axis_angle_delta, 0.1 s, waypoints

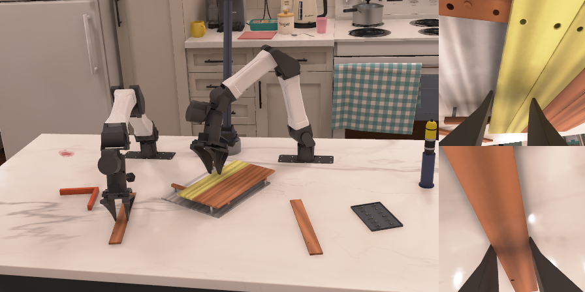R 570 -225 777, 34 6 -94, -19 98 0, 34. L 293 10 812, 52 -10 -85, 45 88 17, 39. Camera 2036 417 1634, -90 -20 -38, -19 98 -6

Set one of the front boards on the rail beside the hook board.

right position: 0.0 0.0 0.5; rotation: 0.17 0.98 -0.09 0.6; gripper: 3.0
left position: 0.0 0.1 0.2; rotation: -0.44 0.60 0.66 0.3; gripper: 3.9
